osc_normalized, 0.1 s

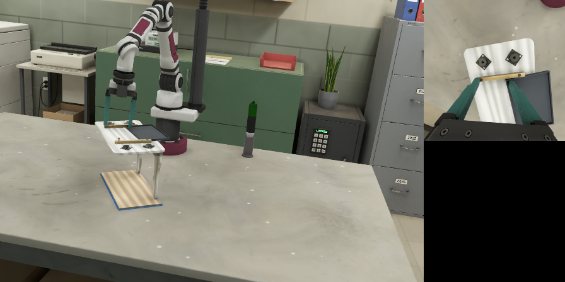R 386 -66 210, 2 -8 -100, -34 94 -9, 68. Camera 1778 473 669, -94 -15 -32, -19 98 9

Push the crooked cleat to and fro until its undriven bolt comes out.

[0.000, 0.000, 0.000, 0.000, 0.000, 0.000, -0.45]
